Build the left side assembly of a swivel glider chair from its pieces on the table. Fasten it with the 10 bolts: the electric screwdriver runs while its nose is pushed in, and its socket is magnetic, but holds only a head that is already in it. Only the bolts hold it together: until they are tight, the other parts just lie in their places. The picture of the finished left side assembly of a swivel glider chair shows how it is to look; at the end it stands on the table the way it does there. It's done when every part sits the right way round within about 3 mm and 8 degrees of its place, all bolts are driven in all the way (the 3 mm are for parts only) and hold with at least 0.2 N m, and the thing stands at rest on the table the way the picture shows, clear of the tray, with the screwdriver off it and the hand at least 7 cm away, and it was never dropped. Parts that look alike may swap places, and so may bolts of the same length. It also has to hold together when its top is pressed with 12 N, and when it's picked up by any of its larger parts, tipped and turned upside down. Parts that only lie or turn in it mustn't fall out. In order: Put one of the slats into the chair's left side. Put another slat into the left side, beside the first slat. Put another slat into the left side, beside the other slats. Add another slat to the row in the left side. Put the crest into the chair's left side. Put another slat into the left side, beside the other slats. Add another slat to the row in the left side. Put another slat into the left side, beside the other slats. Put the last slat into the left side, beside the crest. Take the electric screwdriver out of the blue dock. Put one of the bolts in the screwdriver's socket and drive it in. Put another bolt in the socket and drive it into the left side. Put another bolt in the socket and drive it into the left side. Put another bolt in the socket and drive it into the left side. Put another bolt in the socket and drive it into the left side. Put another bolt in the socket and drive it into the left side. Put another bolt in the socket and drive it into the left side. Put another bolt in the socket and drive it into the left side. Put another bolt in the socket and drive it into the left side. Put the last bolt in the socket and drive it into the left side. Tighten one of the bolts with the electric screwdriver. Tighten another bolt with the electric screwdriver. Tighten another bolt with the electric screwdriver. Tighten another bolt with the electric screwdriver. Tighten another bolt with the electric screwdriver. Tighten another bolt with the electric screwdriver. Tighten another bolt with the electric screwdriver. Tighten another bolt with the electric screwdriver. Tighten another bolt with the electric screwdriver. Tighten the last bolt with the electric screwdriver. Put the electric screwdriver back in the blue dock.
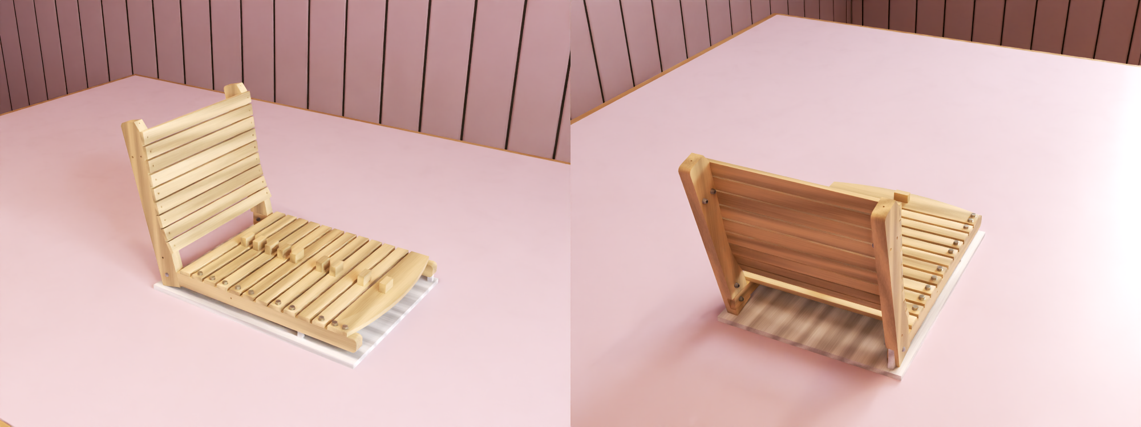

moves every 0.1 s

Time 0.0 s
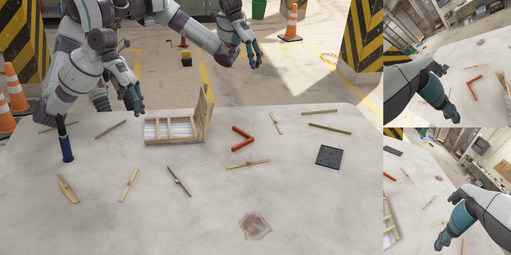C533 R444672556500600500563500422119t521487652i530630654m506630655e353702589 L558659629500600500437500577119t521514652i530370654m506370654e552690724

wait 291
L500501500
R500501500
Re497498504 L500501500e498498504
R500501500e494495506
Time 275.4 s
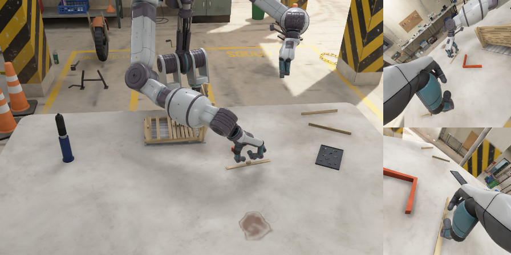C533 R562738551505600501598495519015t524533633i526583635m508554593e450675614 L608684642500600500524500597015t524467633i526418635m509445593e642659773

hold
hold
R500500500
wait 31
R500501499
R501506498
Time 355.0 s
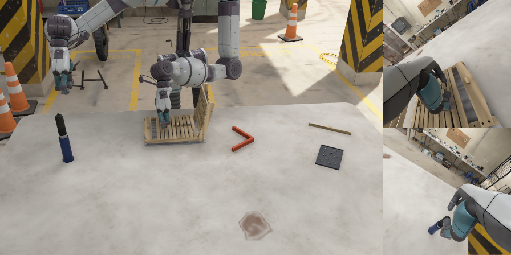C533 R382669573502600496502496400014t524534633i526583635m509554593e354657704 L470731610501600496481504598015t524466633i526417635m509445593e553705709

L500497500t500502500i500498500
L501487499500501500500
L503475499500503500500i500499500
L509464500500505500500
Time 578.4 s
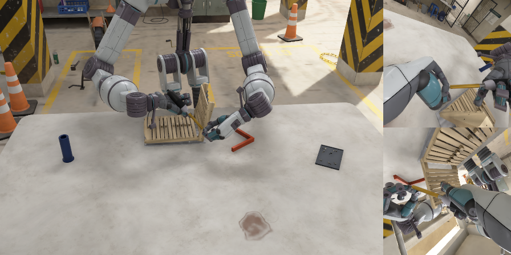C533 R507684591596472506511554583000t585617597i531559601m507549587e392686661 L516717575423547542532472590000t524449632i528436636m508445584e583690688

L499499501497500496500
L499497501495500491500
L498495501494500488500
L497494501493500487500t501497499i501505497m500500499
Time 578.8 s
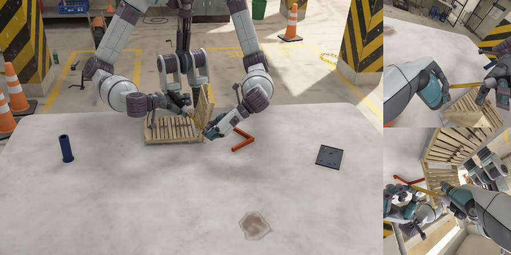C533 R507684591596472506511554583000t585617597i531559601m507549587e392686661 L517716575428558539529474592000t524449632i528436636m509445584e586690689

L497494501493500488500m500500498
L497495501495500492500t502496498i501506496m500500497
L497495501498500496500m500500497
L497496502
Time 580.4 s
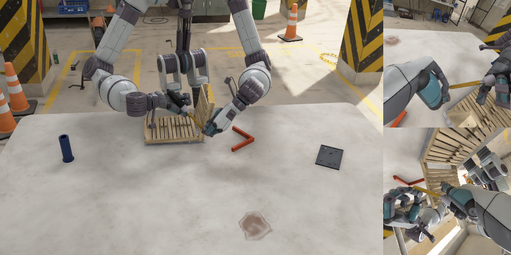C533 R506684591596472506511554584000t584618597i531559601m507549587e391686661 L516715576436569535526477594000t522448632i528435636m509444579e588690690

L501502498t502499500i501503498m500501502
L502503498t502500500m500501503
L504504498m500501504
L507506497i500502498m500501505
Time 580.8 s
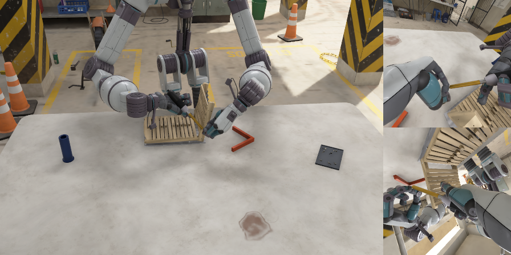C533 R507684590596471506511554583000t585617598i531559601m507549587e392686661 L517717575436569535526477594000t523449632i528435636m509445582e588689690

L507506496m500500504
L504504497m500500504
L501501499t501500501m500500503
Lm500500503
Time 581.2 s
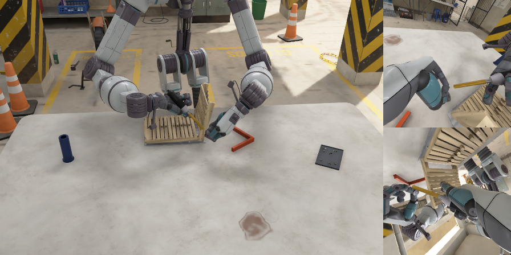C533 R507684590595471506511554583000t585617598i531559601m507549587e392687661 L519718574436569535526477594000t523449632i528435636m509446587e589689689

hold
hold
Lm500500501
hold
L504500500m500500501
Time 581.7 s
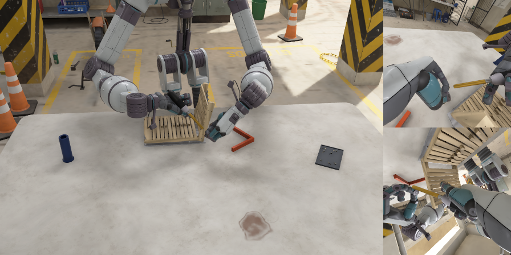C533 R507684590595471506511554583000t585617598i531559601m507549587e392687661 L519718574436569535526477594000t523449632i528435636m509446589e589689689

L515501499500500499500
L527502497499498498500
L538503496499496496500
L545504496499495494500
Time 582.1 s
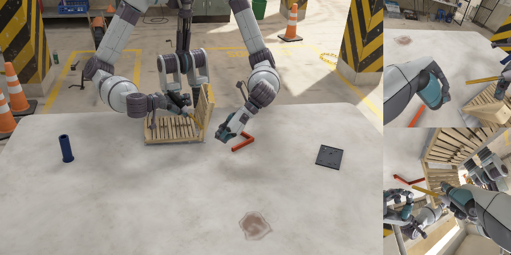C533 R507684590595471506511554583000t585617598i531559601m507549587e392687661 L532720572438572532521477595000t523449632i528435636m509446590e593688691

L549503496498494493500
L551504496497492492500e525493512
L551504496497492492500
L551504495498492491500
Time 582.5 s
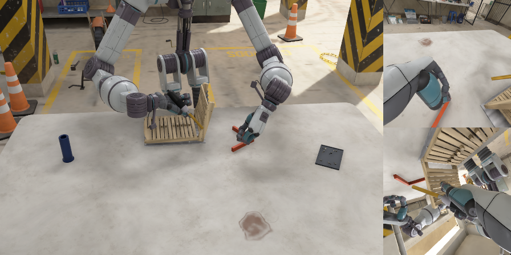C533 R507684591595471506511554583000t585617598i531559601m507549587e392687661 L555722570444580522508479597000t523449632i528435636m509446590e603685695

L550504495498491490500
L549503495497490490500
L547503495497490490500
L547504496497490490500
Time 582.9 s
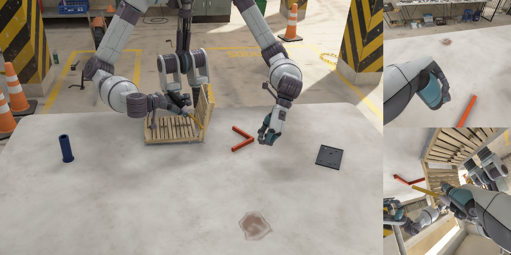C533 R507684591595471506511554583000t585617598i531559601m507549587e392687661 L576724567454588512491482598000t523449632i528435636m509446590e611682700

L548503495497491489500
L549504494497490489500
L549504494497490489500
L549506496497490489500
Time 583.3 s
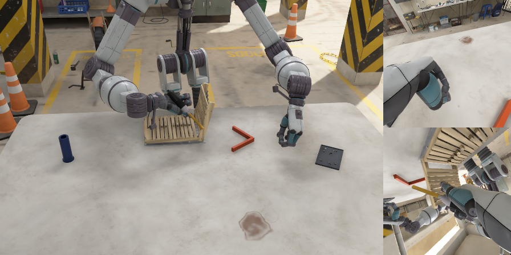C533 R507684590595471506511554583000t585617598i531559601m507549587e392687661 L596725565465594503476488596000t523449632i528435636m509446590e616680703

L548506496497491490500
L547507496497491490500
L547507495498491490500
L547508495498492491500
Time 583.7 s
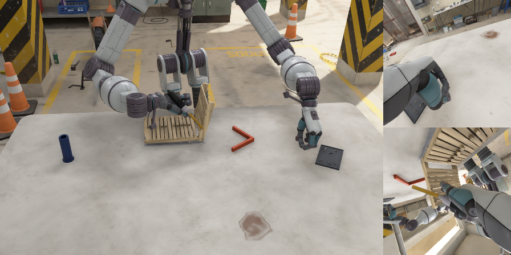C533 R507684591595471506511554583000t585617598i531559601m507549587e392687661 L620728562481598495461497592000t523448632i528435636m509446590e619678704

L548511495497492491500
L547514495498493492500e505495497
L541514494498494493500
L534515494498495495500
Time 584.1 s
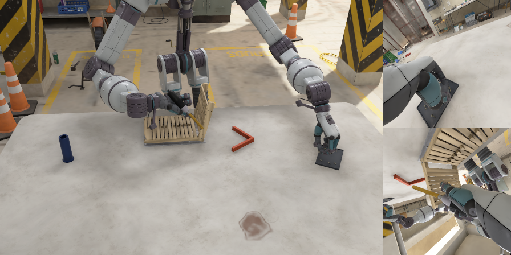C533 R507684591595471506511554583000t585617598i531559601m507549587e392687661 L638733559490599491453503588000t523448632i528435636m509446590e621676702

L523519496499497497500
L514520497
L505517498
L501512499t501501501i501501499m500500501
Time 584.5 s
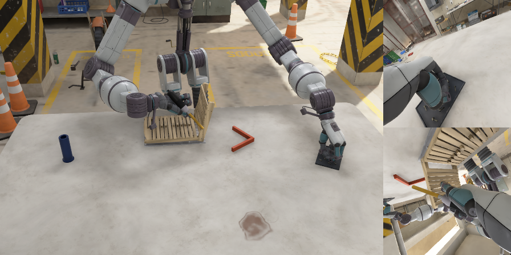C533 R507684590595471506511554583000t585617598i531559601m507549587e392687661 L645742558493599491451505587000t523449632i528435636m509446590e619676699

Lt501504501i500497499m500500502
Lt501509501i499492499m500500502
Lt500510502i498490500m500500502
Lt500509501i499493500
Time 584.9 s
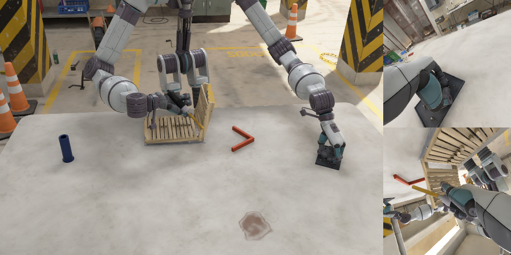C533 R507684591595471506511554583000t585617598i531559601m507549587e392687661 L645742558493599490451505587001t524457634i527426635m509446592e619676699

Lt500504500
hold
hold
L500500500
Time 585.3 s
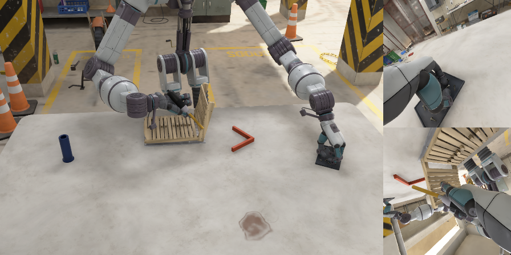C533 R507684591595471506511554583000t585617598i531559601m507549587e392687661 L645742558493599490451505587004t524460633i527425635m509446593e619676699

hold
L500499500t500499500
L500495500
L502491501
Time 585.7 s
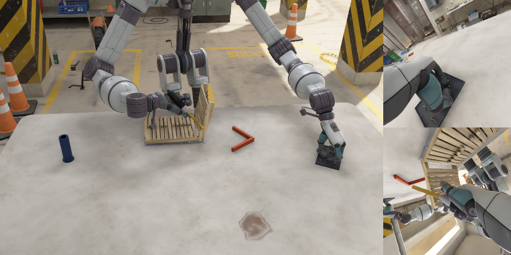C533 R507684590595471506511554583000t585617598i531559601m507549587e392687661 L645741558493599490451505587003t524459633i527425635m509446593e619676699

L507489505
L510490508
L507493505
L502495501
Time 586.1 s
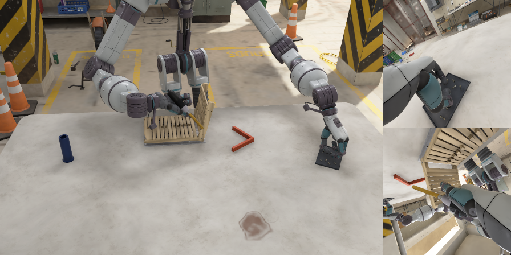C533 R507684591595471506511554583000t585617598i531559601m507549587e392687661 L648737560493599490451505587003t524459633i527425635m509446593e621675702

hold
L500499500
hold
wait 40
L500500500500499500500t500499500i500501500
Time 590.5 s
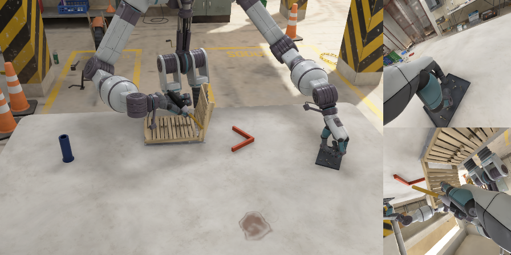C533 R507684590595471506511554583000t585617598i531559601m507549587e392687661 L648737560493599490451505587003t524459633i527425635m509446593e622675702

L500499501500495499500t500498499i500502499
L499498502500490499500t500496498i500504498m500500497
L498499502500485500500t500495498i501505498m500501496
L498500501500483500500t500501501i500499501m500500501
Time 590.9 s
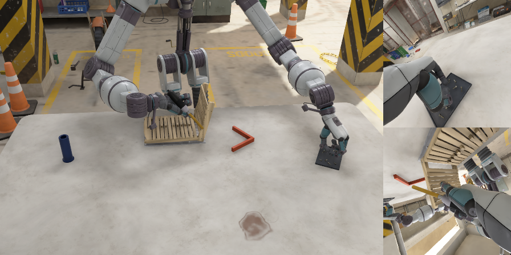C533 R507684591595471506511554583000t585617598i531559601m507549587e392687661 L648736561495599489439505579000t524455632i527428633m509446590e619678702

L499500500500482499500
L500500500500482499500e486506492
L496503498500486499500
L493506496500490499500
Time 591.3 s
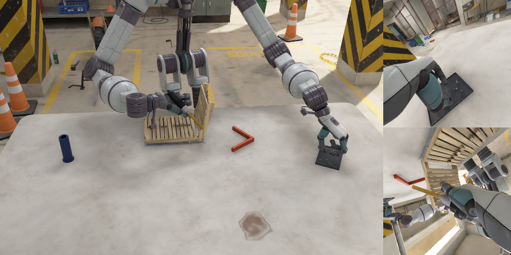C533 R507684590595471506511554583000t585617598i531559601m507549587e392687661 L648737560498599488422506562001t524458633i527426635m509446593e613681699

L493508495
L495507494501498500500
L497506494
L498507496
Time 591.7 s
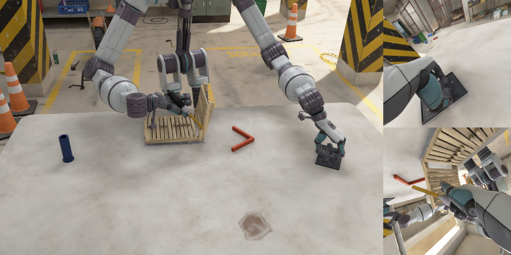C533 R507684590595471506511554583000t585617598i531559601m507549587e392687661 L645740558498599488419505558001t524458633i527426635m509446593e609681695

L499507499
L499505499
L500504500
L500504500
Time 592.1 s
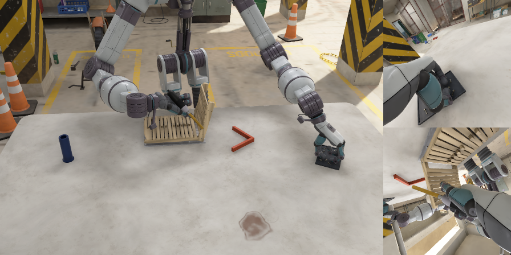C533 R507684591595471506511554583000t585617598i531559601m507549587e392687661 L645742558498599489419505558001t524458633i527426635m509446593e608681694

hold
hold
Lt500499500i500501500
Lt500495500i500505500
hold
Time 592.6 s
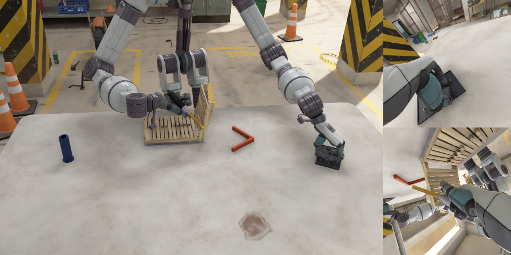C533 R507684591595471506511554583000t585617598i531559601m507549587e392687661 L645743558498599489419505558000t524456633i527427635m509446593e608681694

Li501505500
Lt500497500i501505500
Lt500497500
Lt500496500i500503500
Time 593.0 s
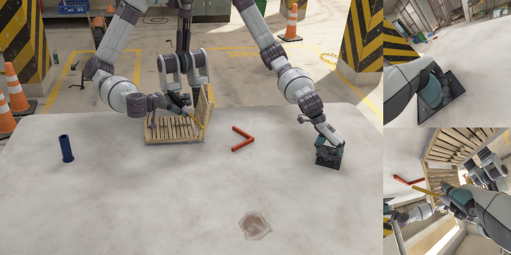C533 R507684591595471506511554583000t585617598i531559601m507549587e392687661 L645743558498599489419505558000t524452633i528434635m509446593e608681694

Lt500501500i500501500
Lt500499499i500503499m500500499
Lt500498499i500504498m500500496
hold
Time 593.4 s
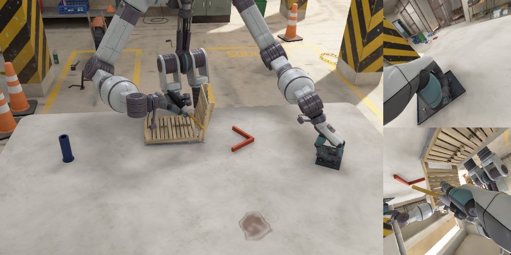C533 R507684591595471506511554583000t585617598i531559601m507549587e392687661 L645743557498599489419505558000t524451633i528435635m509446591e608681694

Lm500500496
Lm500500496
hold
Lm500500497
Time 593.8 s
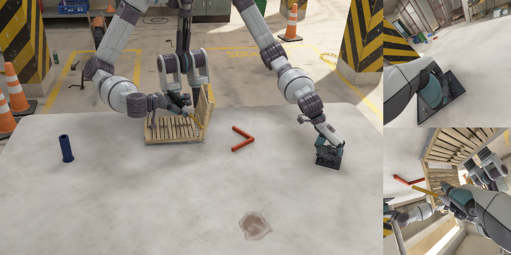C533 R507684591595471506511554583000t585617598i531559601m507549587e392687661 L645743558498599489419505558000t524451633i528435635m509446586e608681694

L500499500
L500497501
L501494500
L501491500t501497499
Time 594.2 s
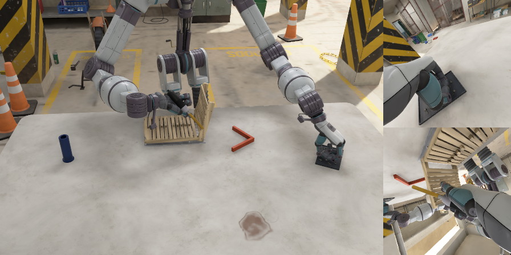C533 R507684590595471506511554583000t585617598i531559601m507549587e392687661 L645741558498599488419505558000t524451633i528435635m509446584e608681694

L501490500
L500489500
L500490499
L500492499
